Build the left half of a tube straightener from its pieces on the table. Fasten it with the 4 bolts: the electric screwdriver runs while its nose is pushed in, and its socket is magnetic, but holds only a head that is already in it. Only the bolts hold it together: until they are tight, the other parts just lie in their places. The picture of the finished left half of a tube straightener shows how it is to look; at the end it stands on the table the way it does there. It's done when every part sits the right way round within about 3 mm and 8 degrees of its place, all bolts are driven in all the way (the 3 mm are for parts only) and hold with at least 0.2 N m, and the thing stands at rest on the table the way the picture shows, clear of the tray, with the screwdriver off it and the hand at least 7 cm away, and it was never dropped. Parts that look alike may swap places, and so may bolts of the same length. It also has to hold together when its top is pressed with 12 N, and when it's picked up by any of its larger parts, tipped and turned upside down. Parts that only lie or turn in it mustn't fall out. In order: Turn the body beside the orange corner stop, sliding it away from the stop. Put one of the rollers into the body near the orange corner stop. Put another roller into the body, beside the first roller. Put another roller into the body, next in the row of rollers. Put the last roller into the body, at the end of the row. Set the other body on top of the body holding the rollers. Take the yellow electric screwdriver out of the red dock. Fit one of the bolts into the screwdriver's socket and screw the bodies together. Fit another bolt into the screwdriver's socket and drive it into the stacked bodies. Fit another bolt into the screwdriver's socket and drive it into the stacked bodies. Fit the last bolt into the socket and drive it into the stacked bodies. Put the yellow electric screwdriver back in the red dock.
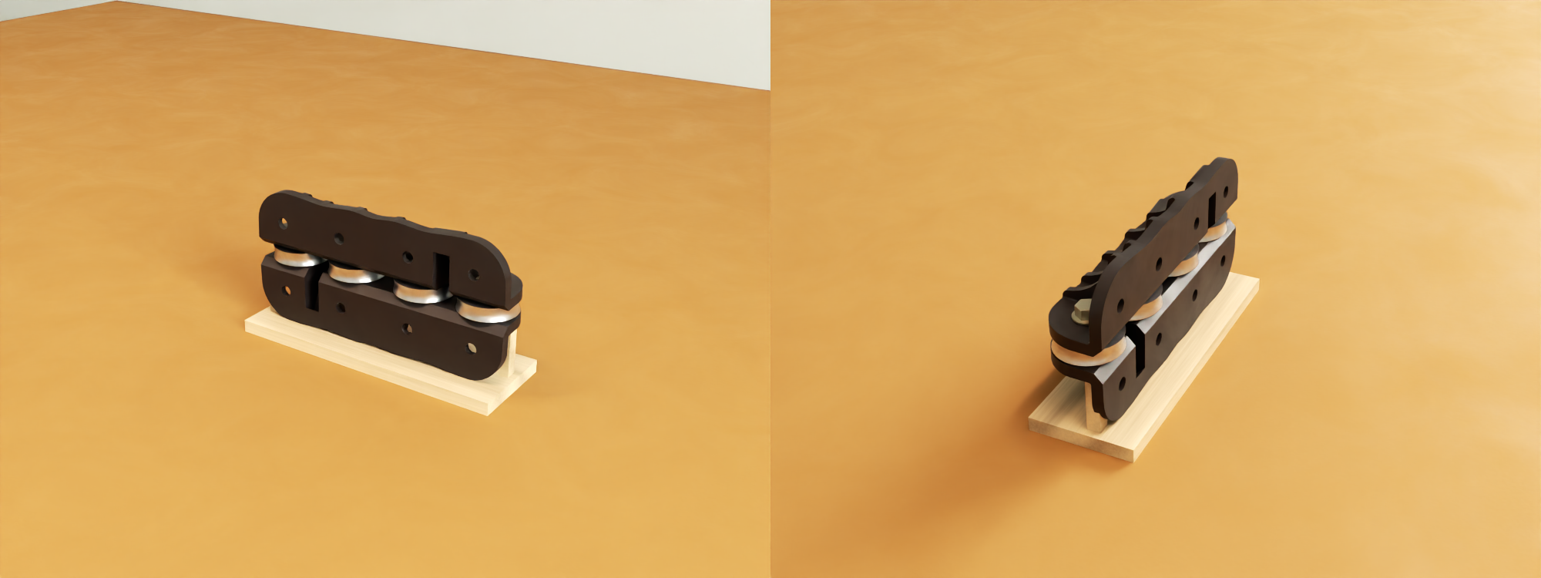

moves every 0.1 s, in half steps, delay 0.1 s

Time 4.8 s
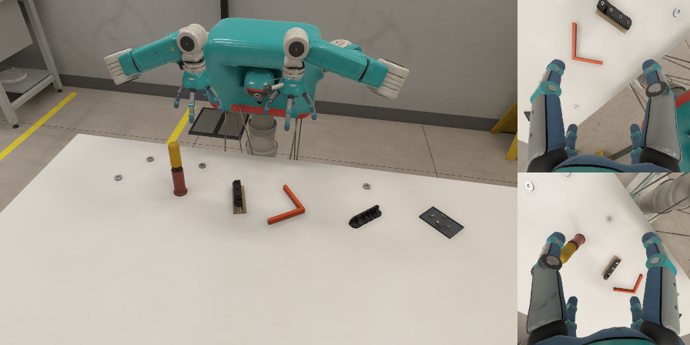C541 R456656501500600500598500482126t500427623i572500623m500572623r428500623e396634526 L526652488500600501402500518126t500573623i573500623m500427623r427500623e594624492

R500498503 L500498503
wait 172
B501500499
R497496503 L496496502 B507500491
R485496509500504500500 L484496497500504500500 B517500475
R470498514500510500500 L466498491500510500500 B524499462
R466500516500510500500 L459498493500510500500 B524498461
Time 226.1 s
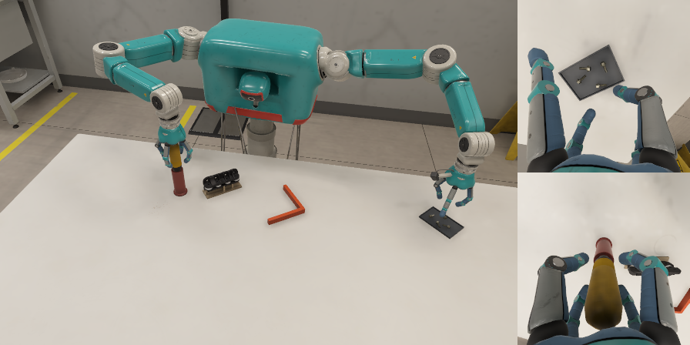C541 R436692483500600500596500472059t500464624i537500623m500536623r464500623e383632532 L654709456500600500419500559040t500527623i590500614m500473623r410500614e643626522

hold
hold
Rt500506500i495500500m500495500r505500500
hold
Rt500506500i495500500r505500500
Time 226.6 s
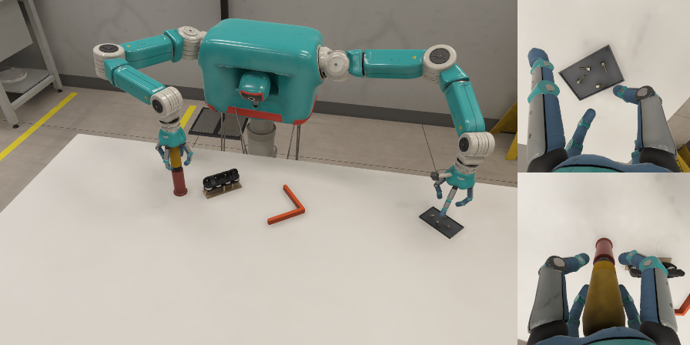C541 R436694482500600500596500472055t500466624i535500623m500535623r465500623e383632531 L654709456500600500419500559040t500527623i590500614m500473623r410500614e643626522

Rt500506500i495500500m500495500r505500500
Rt500506500i495500500m500495500r505500500
Rt500506500i495500500r505500500
Rt500506500i495500500m500495500r505500500
Rt500506500i495500500m500495500r505500500
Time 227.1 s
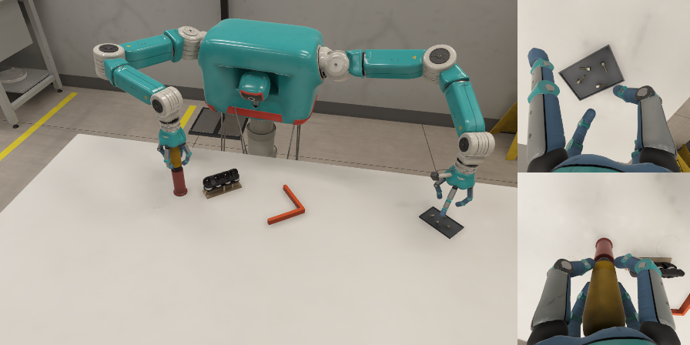C541 R436694482500600500596500472039t500475624i528500623m500528623r472500623e383632531 L654709456500600500419500559040t500527623i590500614m500473623r410500614e643626522

Rt500506500i495500500m500495500r505500500
Rt500501499i495500500m500495500r505500500
Ri495500500m500499500r505500500
Rt500502499i499500500r501500500
Rt500507498i495500498m500494498r505500498
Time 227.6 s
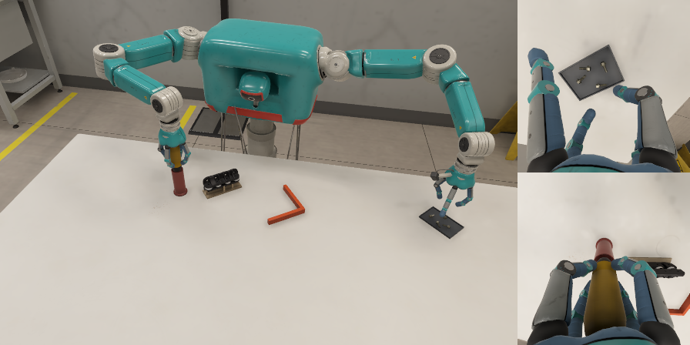C541 R436694482500600500596500472033t500478623i523500624m500524624r477500624e383632531 L654709456500600500419500559040t500527623i590500614m500473623r410500614e643626522

Rt500511496i490500495m500489495r510500495
Rt500511496i488500495m500487495r512500495
hold
hold
hold
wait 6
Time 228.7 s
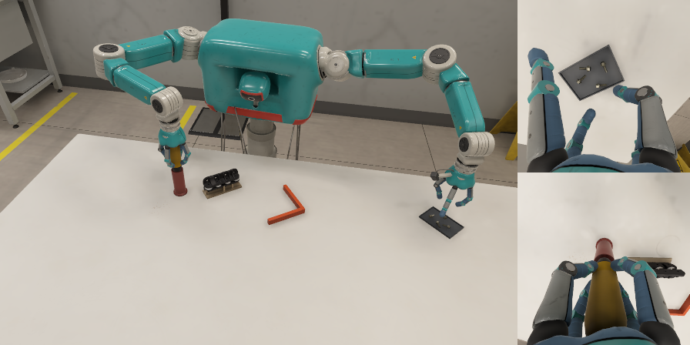C541 R436694482500600500596501472030t500480623i522500623m500523623r478500623e383632531 L654709456500600500419500559040t500527623i590500614m500473623r410500614e643626522

hold
Rt500514494i483500492m500482492r517500492
Rt500522489i472500484m500471484r528500484
R502488501t500527483i465500476m500465476r535500476
R502468501m500465476
R502444501e499466504
R500424500m500465477
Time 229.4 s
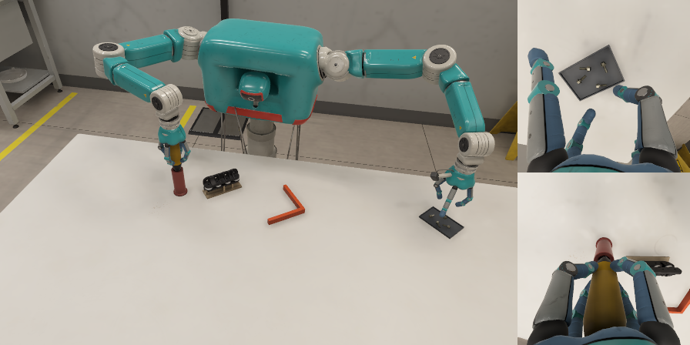C541 R436690482500600500596500472029t500481623i521500622m500522622r479500623e383631531 L654709456500600500419500559040t500527623i590500614m500473623r410500614e643626522

R500416500
R500422503t500526484
R500422500
R500436503
R500452503
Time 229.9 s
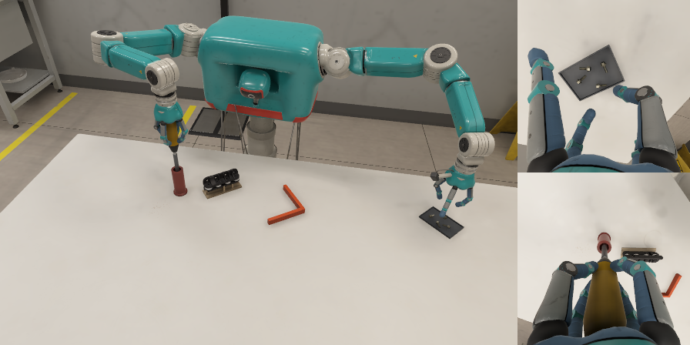C541 R436671482500600500596500472029t500481623i521500622m500522622r479500623e384621533 L654709456500600500419500559040t500527623i590500614m500473623r410500614e643625521

R502472501
hold
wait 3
Lr498500498
Lt500508502m500492502
Lt500522504m500477504r495500496
